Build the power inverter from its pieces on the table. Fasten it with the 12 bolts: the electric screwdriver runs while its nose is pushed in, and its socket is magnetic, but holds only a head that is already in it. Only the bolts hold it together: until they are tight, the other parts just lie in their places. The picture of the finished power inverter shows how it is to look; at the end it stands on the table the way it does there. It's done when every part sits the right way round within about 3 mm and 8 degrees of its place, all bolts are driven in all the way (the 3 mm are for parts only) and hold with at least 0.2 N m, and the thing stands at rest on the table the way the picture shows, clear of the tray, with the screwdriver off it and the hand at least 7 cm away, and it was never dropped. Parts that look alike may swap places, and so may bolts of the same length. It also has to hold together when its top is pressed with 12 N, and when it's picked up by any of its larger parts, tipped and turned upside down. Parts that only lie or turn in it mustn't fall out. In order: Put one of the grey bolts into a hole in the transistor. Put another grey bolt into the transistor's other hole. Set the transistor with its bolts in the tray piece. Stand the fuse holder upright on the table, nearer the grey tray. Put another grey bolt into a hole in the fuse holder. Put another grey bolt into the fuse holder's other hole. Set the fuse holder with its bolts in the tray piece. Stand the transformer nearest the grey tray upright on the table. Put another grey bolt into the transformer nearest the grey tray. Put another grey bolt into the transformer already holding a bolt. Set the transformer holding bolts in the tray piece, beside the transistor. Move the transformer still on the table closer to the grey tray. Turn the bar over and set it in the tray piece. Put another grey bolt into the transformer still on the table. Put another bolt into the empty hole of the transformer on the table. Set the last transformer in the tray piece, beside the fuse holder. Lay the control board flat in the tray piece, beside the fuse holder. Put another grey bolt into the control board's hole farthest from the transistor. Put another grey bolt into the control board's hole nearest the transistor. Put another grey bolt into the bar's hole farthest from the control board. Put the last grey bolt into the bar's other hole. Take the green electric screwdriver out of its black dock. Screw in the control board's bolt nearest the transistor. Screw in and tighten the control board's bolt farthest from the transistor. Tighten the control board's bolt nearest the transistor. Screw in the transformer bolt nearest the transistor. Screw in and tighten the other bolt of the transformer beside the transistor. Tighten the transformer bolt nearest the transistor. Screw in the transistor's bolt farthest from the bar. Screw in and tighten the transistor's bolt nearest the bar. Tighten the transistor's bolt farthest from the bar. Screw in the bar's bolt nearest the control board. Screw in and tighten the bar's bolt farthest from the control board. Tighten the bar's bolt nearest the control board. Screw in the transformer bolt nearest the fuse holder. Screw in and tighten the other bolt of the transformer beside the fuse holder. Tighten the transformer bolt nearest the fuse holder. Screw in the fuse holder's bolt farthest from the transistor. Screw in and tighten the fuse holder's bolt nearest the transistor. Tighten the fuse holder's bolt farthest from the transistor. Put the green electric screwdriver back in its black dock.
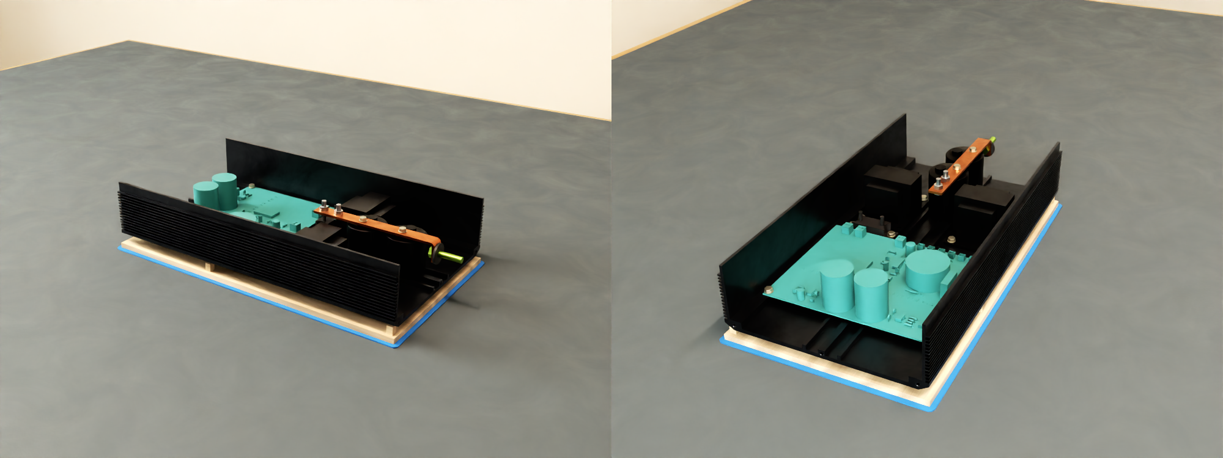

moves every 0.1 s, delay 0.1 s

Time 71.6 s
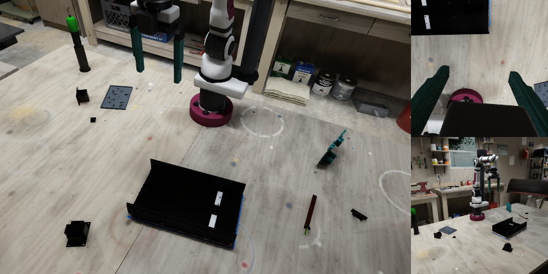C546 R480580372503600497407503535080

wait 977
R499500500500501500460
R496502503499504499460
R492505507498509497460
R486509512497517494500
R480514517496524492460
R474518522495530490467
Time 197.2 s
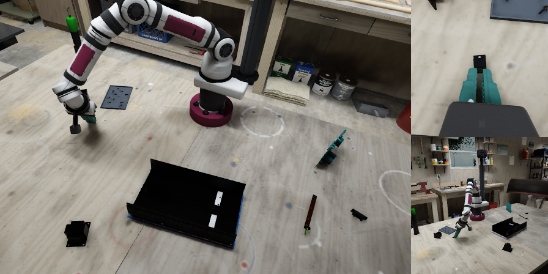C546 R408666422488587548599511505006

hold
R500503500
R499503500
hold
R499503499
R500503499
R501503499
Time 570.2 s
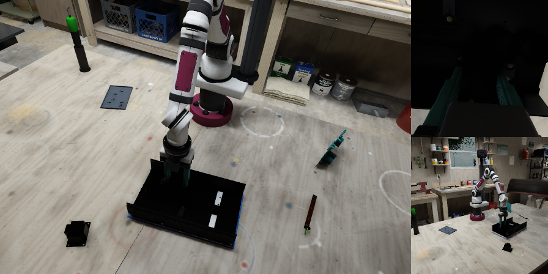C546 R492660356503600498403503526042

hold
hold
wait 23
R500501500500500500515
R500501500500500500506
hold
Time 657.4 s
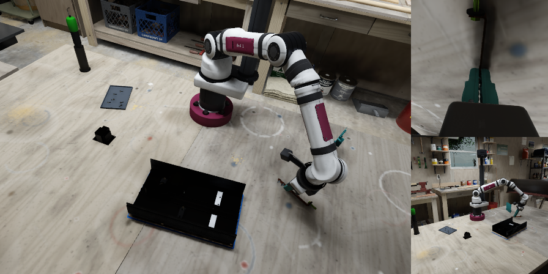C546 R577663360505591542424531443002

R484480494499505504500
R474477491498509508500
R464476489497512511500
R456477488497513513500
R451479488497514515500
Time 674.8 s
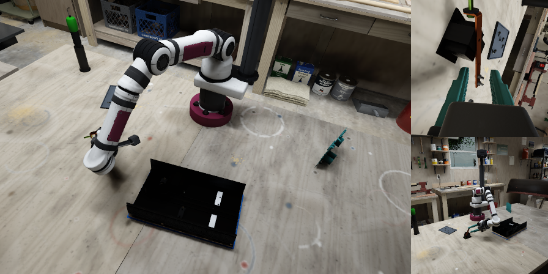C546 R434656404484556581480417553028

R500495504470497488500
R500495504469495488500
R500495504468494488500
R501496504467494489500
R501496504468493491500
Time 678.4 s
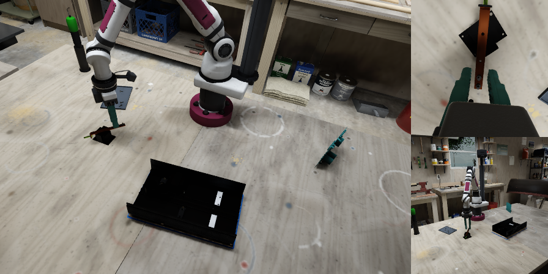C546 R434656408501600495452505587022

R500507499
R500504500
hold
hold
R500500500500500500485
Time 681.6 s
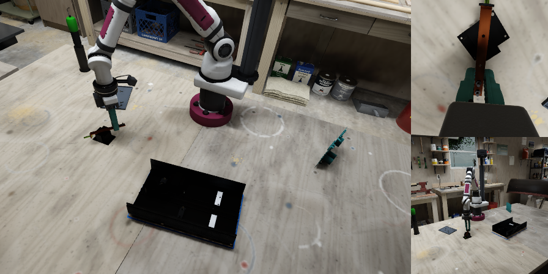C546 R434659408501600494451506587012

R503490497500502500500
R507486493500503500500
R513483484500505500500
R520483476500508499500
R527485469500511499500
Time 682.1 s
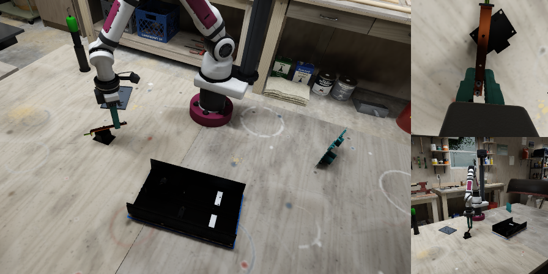C546 R440651401500600495458505591012

R532487463500514499500
R534489460500515499500
R536492460500515499500
R536494459499514499500
R536495459499514499500
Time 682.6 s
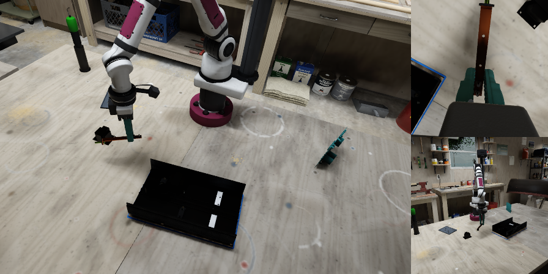C546 R457646380499600496483503599012

R536498460499515499500
R536500460499515499500
R536502460499515499500
R537504460499515499500
R534506462499514499500
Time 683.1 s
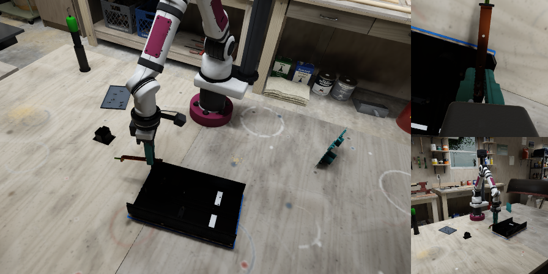C546 R475646359498600497510503599012

R531506467499512499500
R524505475499509500500
R516504483499506500500
R509503490
hold
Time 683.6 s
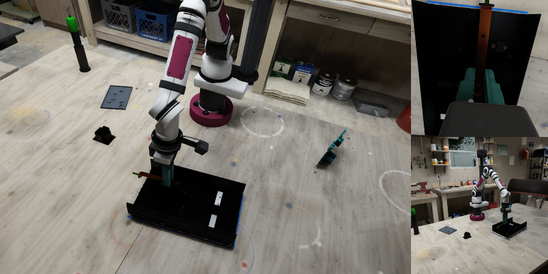C546 R486648347498600497525503597012

hold
R499500500500501500500
hold
R500500500500500500500
hold
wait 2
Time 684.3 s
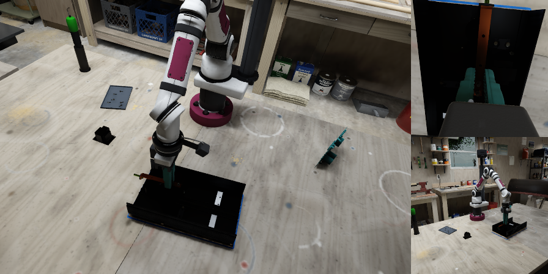C546 R486649347498600497525503597012

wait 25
R500501500
R500504500
R500507501
R499508501
R499508500
R500506500
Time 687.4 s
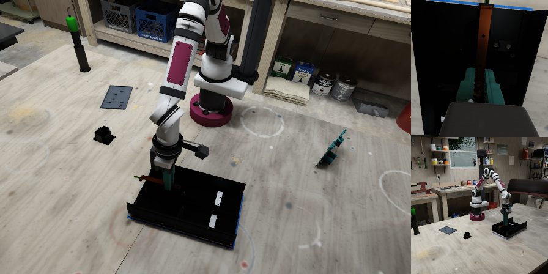C546 R486652347498600497525503597012

R500504500
R500503500
R500502500
R500502500
R500502500
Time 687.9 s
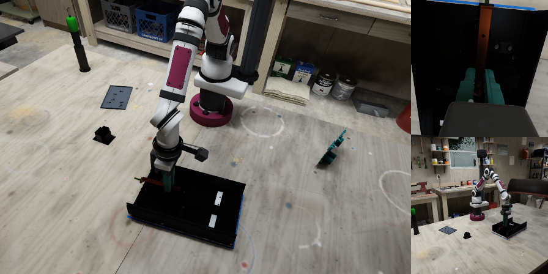C546 R486654347498600497525503597012

R500502500
hold
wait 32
R500501500500500500514
R500501500500500500506
hold
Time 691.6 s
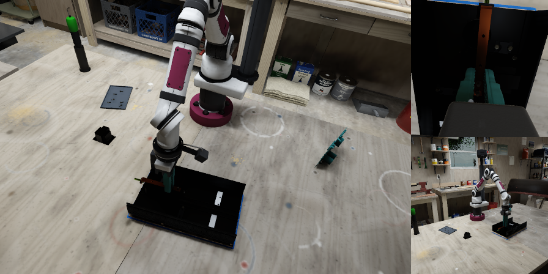C546 R486654347498600497525503597024

hold
hold
hold
hold
hold
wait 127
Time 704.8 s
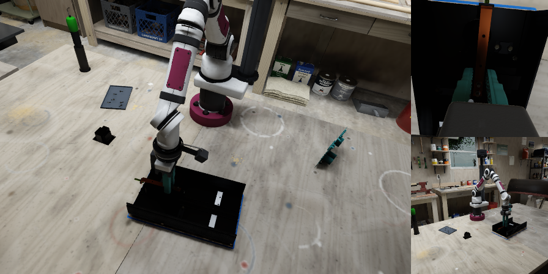C546 R486654347498600497525503597018

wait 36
R500496500
R500492500
R495488504500499500500
R489484509501497500500
R479484517502494500500
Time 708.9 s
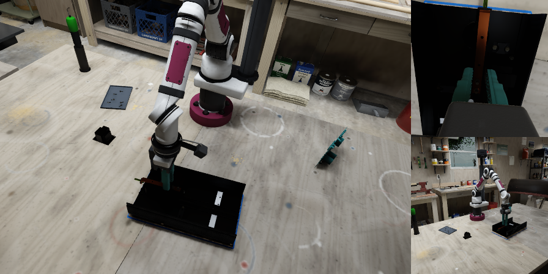C546 R484649349498600497523503597018

R470486525503491501500
R464490532504488501500
R461493536505487500500
R460495539505487500500
R461497542505487499500
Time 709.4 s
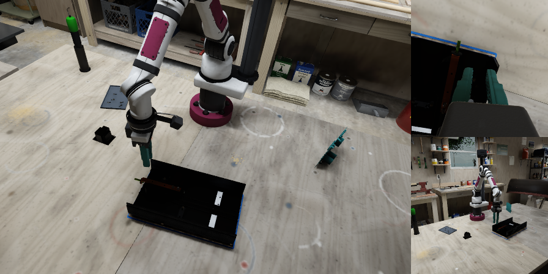C546 R466644366498600502503498600018

R463499544506487499500
R464500545506487498500
R466501546505487497500
R468503548505487497500
R470505549505487497500
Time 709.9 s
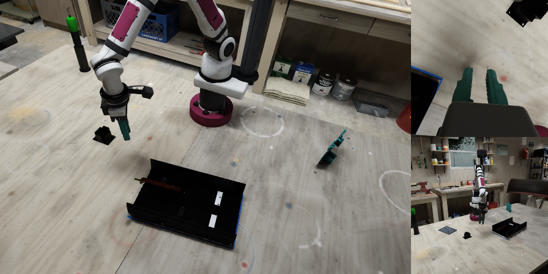C546 R448644390503600509479492597018

R472507550504487496500
R474508551503487495500
R476509551503487494500
R478510552503487494500
R481511552502487493500
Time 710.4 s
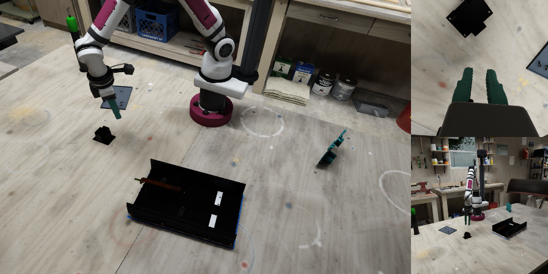C546 R435649417510598514455492589018

R483512553501487493500
R485513553501487493500
R488514550500488493500
R490514544500489493500
R493512534500492495500
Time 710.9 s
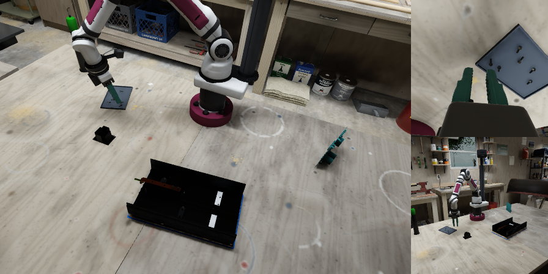C546 R428656443521597516437501577018

R495508523500495497500
R497504511
R499502504501499500500
hold
hold
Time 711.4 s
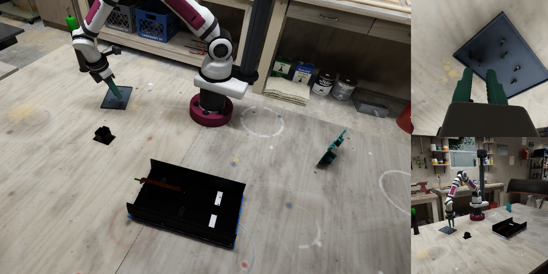C546 R427658450523596517433503574018

hold
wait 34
R500501500500500500495
R501502500
R501504501
R502508502
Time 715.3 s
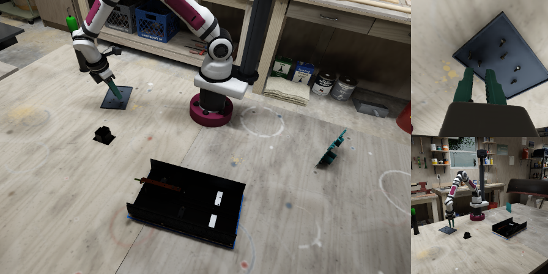C546 R428658450523596517433503574013

R504511503500501500500
R504512503
R503511503
R502509502
R501507501
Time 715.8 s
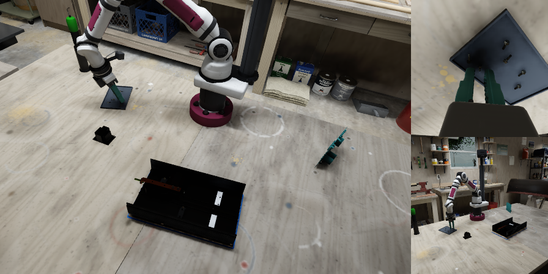C546 R429664451523596517434503575013

R500505501
R500503501
hold
hold
R500500500500501500487
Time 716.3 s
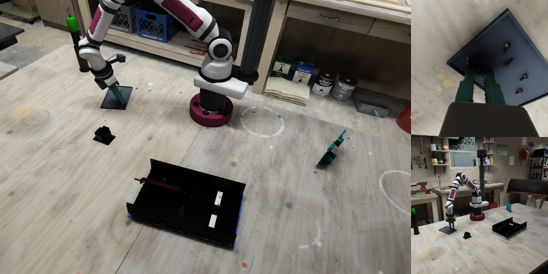C546 R429666451523596517434503575013

hold
R500500500500500500500
hold
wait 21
R500499500
R500498500500499500500
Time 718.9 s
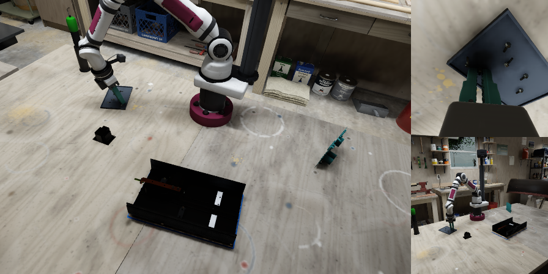C546 R429666451523596517434503575006

R500496501500495500500
R499495503500490500500
R498496505500484500500
R498497506500479500500
R498499506500478500500
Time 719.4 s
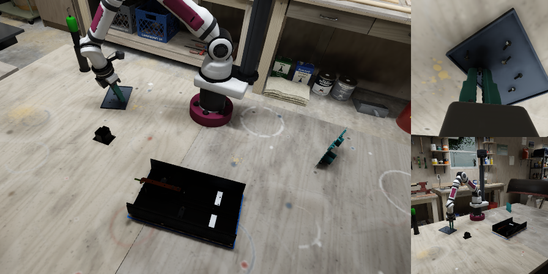C546 R429664453519596521419503558006

R498502505500481500500
R498504503500488500500
R499505502501494500500
R500504501
R501502500500499500515
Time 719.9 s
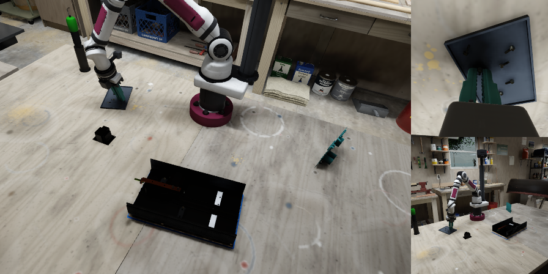C546 R428666455514596525409503541006

R500501500499500500507
hold
hold
hold
hold
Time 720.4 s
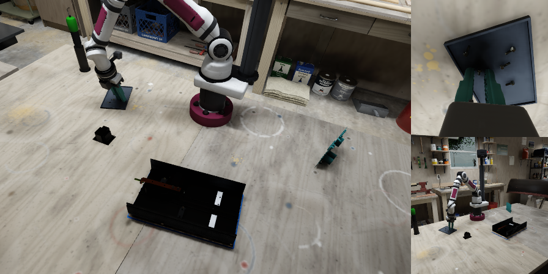C546 R428666455514596524409503541013

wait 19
R500498500
R500496500501500500504
R500493498505500498500
R499491497509499496500
R498491495516499493500
R497493493522499491500
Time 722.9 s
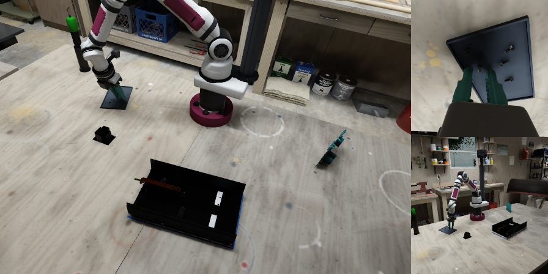C546 R428663454518593533409503541017

R497495492526498489500
R496496492528498489500
R496497492528498490500
R497499493525498491500
R498500494519498493500
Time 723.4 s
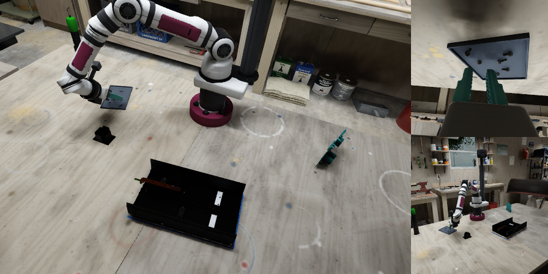C546 R426660450532562571408503539017

R499501496513499496500
R499501498507500498500
hold
R500500500
hold
